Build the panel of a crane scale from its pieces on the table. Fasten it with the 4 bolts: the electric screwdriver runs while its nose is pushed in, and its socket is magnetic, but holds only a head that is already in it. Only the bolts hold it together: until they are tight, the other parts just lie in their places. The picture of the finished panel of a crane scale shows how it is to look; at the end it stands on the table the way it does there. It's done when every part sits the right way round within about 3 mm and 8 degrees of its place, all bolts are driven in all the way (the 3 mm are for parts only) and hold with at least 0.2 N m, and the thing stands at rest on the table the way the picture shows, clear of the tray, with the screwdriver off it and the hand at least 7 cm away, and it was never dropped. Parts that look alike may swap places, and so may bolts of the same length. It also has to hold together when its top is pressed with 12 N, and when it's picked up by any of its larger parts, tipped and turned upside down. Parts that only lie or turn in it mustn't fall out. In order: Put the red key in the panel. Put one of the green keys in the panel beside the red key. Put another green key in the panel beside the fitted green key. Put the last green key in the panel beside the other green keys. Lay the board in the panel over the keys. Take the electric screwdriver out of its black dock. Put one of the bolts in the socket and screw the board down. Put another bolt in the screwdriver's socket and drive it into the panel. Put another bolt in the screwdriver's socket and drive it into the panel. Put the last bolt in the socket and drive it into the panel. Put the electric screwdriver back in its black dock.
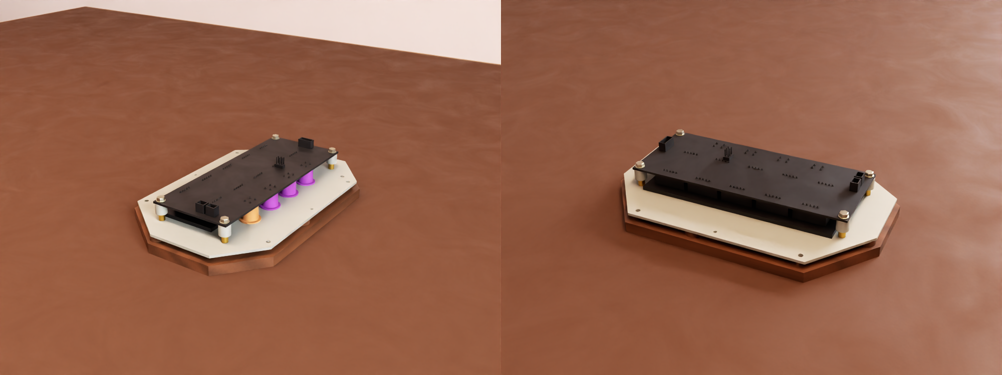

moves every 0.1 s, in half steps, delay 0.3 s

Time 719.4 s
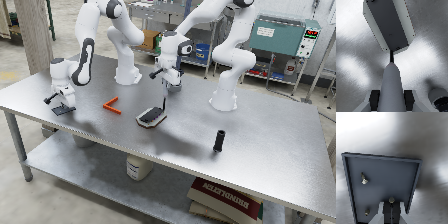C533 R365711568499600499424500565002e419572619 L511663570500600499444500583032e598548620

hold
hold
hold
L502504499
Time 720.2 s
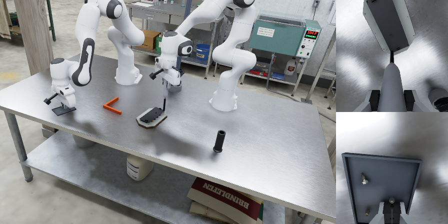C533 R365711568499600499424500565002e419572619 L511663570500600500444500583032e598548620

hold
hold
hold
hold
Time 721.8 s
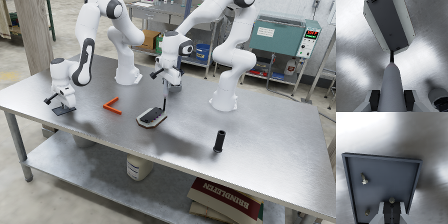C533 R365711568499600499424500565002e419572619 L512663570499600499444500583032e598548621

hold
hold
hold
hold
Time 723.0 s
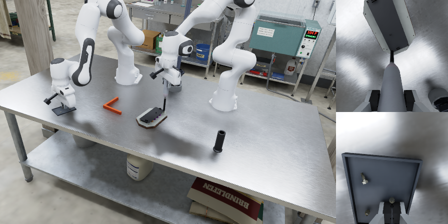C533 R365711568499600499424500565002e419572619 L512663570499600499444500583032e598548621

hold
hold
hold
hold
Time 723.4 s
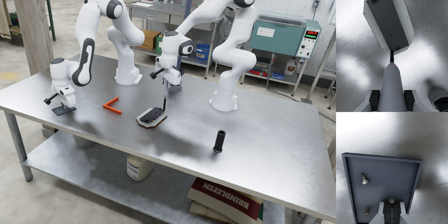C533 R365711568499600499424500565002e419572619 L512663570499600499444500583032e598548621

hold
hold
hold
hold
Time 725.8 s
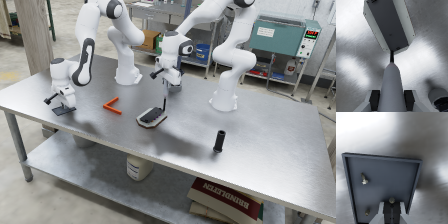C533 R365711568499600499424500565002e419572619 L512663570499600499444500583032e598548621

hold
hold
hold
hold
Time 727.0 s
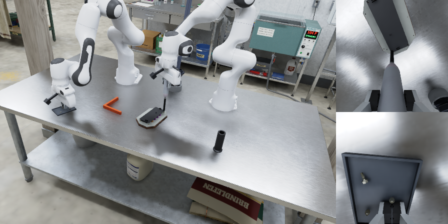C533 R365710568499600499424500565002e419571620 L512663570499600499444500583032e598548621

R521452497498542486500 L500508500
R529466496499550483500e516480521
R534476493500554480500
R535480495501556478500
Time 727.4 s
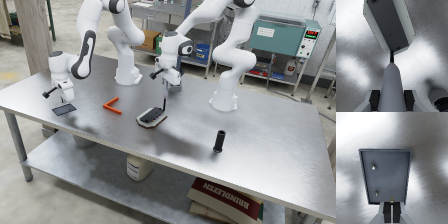C533 R367700568502600498432503574002e422565625 L512663570500600499444500583032e598548620

R535482495503558477500
R539486494505560476500
R540488495508558474500
R538492496510556474500
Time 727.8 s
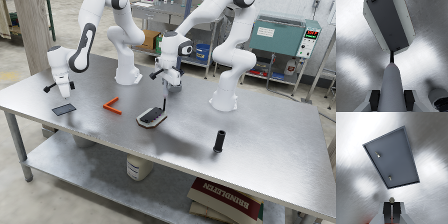C533 R373694567515599494468511594002e424562630 L511663570500600500443500582032e598548620

R537492494510556474500
R539492494512556473500
R539492494515556471500
R539492494518554472500
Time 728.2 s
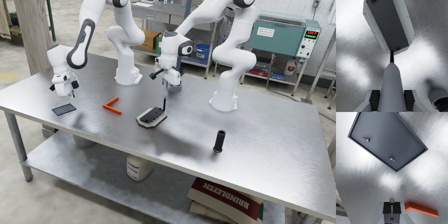C533 R382691566530595488519506598002e425560632 L511663570500600500444500583032e598548620

R539494494518552472500
R539494494519552469500e507500497
R539496494523550468500
R539496494525548469500
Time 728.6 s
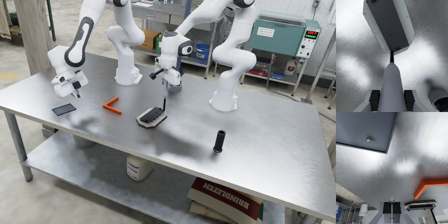C533 R389690565542589484553490584002e425559633 L511663570500600500444500583032e598548620

R540496495525548469500
R540496495527548468500
R540496495529546467500
R540498495531544466500
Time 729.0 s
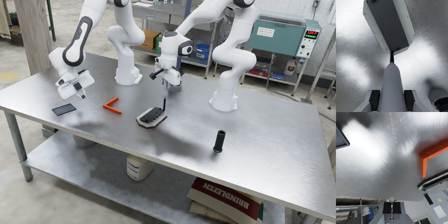C533 R398689564554582480575464555002e426559632 L511663570500600499444500583032e598548620

R538498496531542466500 L500502500
R537496494533540466500 L500498500
R539496494535540465500 L501496502
R539496494536538464500 L501498502
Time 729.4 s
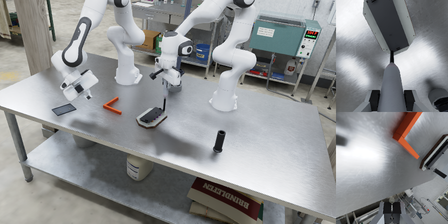C533 R408688563566571475575435511002e426560631 L511663570500600500444500583032e598548620

R539498494538536463500
R537498494538534463500
R540498495540530462500
R537496494540530462500
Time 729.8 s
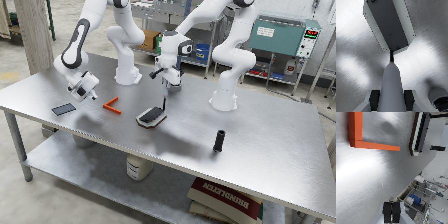C533 R415688562574561471556421477002e426561630 L512663570500600499444500583032e598548621

R539496494542528461500
R537498494542526461500
R537498494544522462500
R535500495544520462500
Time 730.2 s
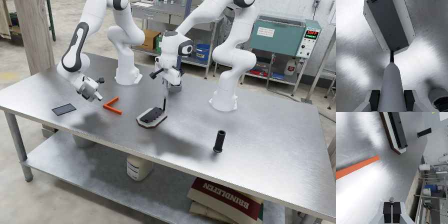C533 R424687560583547468519423439002e425563627 L512663570500600499444500583032e598548621

R533498496541518464500
R531498497539516465500e503514483
R531496497536514468500
R533498496535510471500
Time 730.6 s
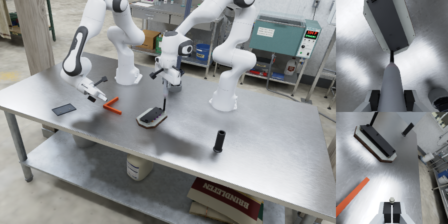C533 R432687559588535467492444418002e425566624 L512663570500600499444500583032e598548621

R531496497532510473500
R533496496528508474500
R539496494525506478500
R543498494520504482500
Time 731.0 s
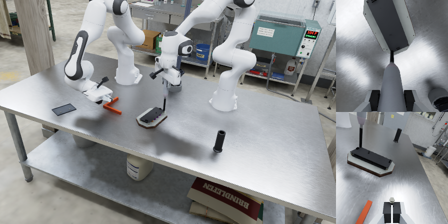C533 R439686558591523466472473408002e425568621 L512663570500600499444500583032e598548621

R536498497513502490500
R523498498
R511498500
R504498498500500500500
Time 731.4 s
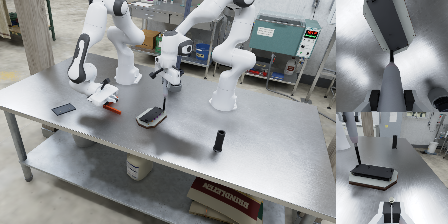C533 R448685557592514464464498407002e426570619 L512663570500600499444500583032e598548621

R500500500
hold
hold
hold
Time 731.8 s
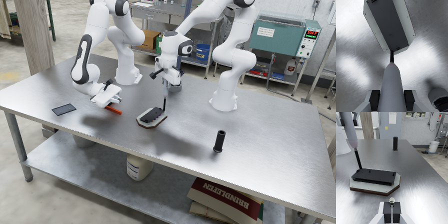C533 R450685557592514465464500407002e427569619 L512663570500600499444500583032e598548621

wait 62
L498498501
L495498504497500497500
L493498510494500496500
L490500516489500494500e492502512
L486500522487500491500
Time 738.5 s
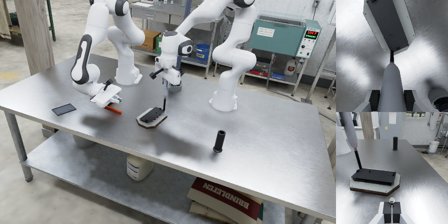C533 R450685557592514465464500407002e427569619 L511663570500600499444501583032e598548621

L484502523485502491500
L484502523485502491500
L484504523488502492500
L484504523488502492500
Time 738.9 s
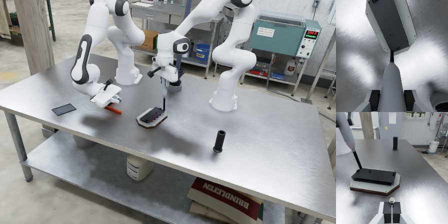C533 R450685557592514465464500407002e427569619 L509663574507599490444512582032e596548622

L484506523488502492500
L485506520490500493500
L487506519490500493500
L488506517491502495500
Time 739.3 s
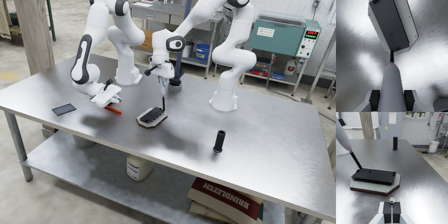C533 R450685557592514465464500407002e427569619 L506664579514597478446526580032e594549621

L491502513494502496500
L491500509497500497500
L494494505497500499500
L495488504497500499500
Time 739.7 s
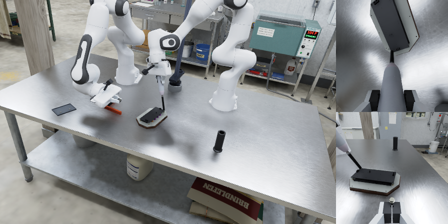C533 R450685557592514465464500407002e427569619 L503665583519593470448536578032e590549614

L494478507497500499500
L493468508
L485456500
L472450486503500501500
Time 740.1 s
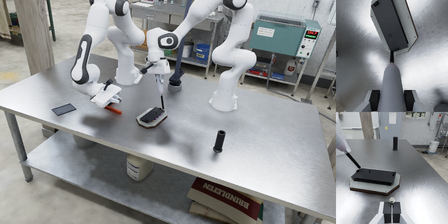C533 R450685557592514465464500407002e427569619 L502663584520593469448537577032e590549614

L449450470509500505500
L432452461512500508500
R500500500 L420454455516500510500
L413456454517500512500e475520362
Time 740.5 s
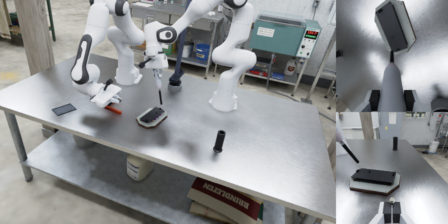C533 R450685557592514465464500407002e427569619 L497654582519593469448536577032e591549619

L412458450518498511500
L411460448519498513500
L410462451519500513500
L412464450517500514500
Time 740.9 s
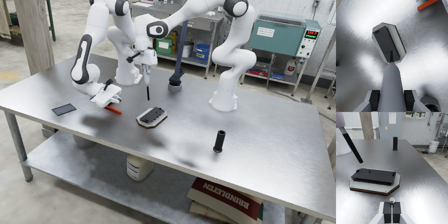C533 R450685557592514465464500407002e427569619 L480645573512597480446523581032e587551596

L416466455515500513500
L424470462511500510500
L434478470508502507500
L449486479
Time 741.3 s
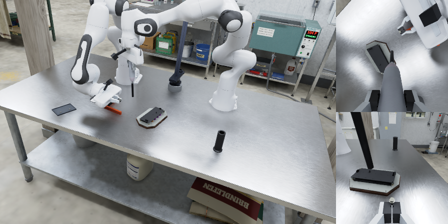C533 R450685557592514465464500407002e427569619 L462637562504600494444507582032e579560576

L469500490501500502500
L486508498
hold
hold
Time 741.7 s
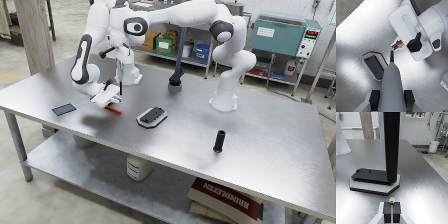C533 R450685557592514465464500407002e427569619 L449633555500600500444500583032e569569569

hold
hold
hold
hold
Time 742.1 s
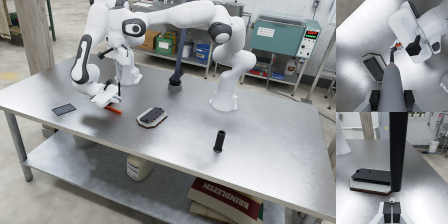C533 R450685557592514465464500407002e427569619 L448635555500600500444500583032e568571569

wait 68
L501504502
L503512503
L503518503
L503516501
L503514501
L502510499
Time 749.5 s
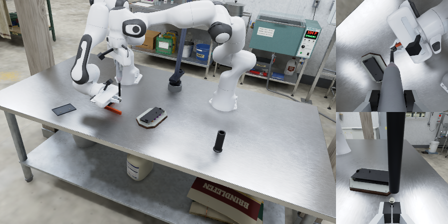C533 R450685557592514465464500407002e427569619 L449636556500600500444500583032e568571569

L500506500
L498504501
L498504501
L500504500
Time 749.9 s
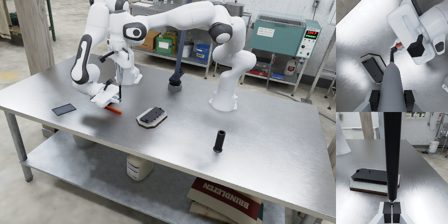C533 R450685557592514465464500407002e427569619 L449639556500600499444500583032e568571568

L500506500
L500508500
L500512500
L501512502
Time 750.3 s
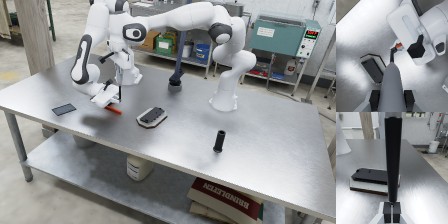C533 R450685557592514465464500407002e427569619 L449640556500600500444500583032e568571568

L501512502e500506491
L501512502
L502512499
hold
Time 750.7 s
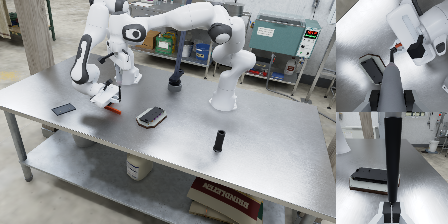C533 R450685557592514465464500407001e427569619 L449641556500600500444500583032e568571568

L502506499
L500500500
R500496500 L500498500
L502498499
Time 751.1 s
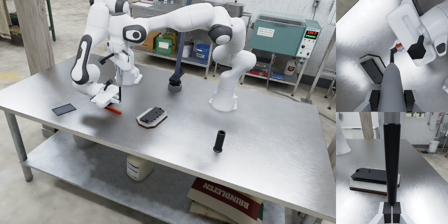C533 R450685557592514464464500407001e427569619 L449642556500600500444500583032e568572567

L502498499
hold
hold
hold
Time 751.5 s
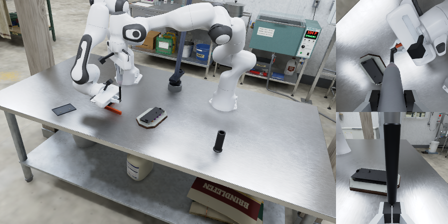C533 R450685557592514465464500407002e427569619 L449641556500600499444500583032e568572567

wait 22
R500500500500500500514
R500500500500500500510
hold
hold
hold
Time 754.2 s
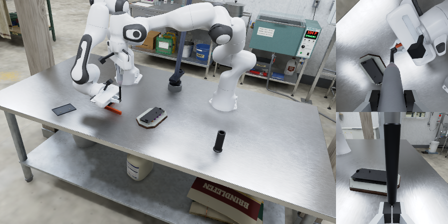C533 R450685557592514465464500407002e427569619 L449641556499600500444500583032e568572567

hold
hold
hold
hold
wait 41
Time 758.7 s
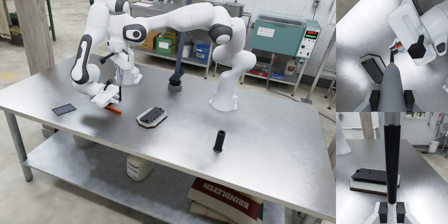C533 R450685557592514465464500407012e427569619 L449641556500600500444500583032e568572567

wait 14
R495500502 L502496499
R488500503 L505494498
R477500508 L511490495
R470500511 L520488491
R451504509494498507500 L535498486
R440510503490498516500 L553516481
R436512500484494527500 L568534471
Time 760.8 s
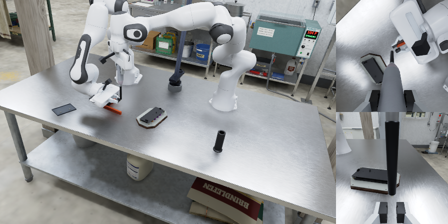C533 R448685558592514465464500407012e426569620 L450640555500600499444500583032e569571567

R440512498477492537500 L577538467
R441510496471488544500 L578540465e554474502
R442510498471484548500 L573540467
R444510497470480551500 L559540476
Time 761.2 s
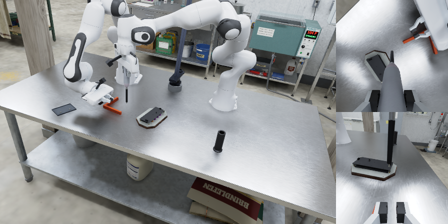C533 R436687559591522465467489406012e423569620 L461643552499600499444500583032e577565568

R445510499471478553500 L541538484500500500500
R445512499473474552500 L523532492
R442510498475472551500 L509524496
R440510498476468550500 L500512500
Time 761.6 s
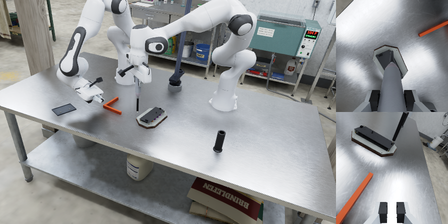C533 R423689559584544468486460409012e424566624 L475652545499600500444500583032e587561569

R437508497478466549500
R440510498480464548500e517498499
R440510498484462547500 L500498500
R440512498486460546500
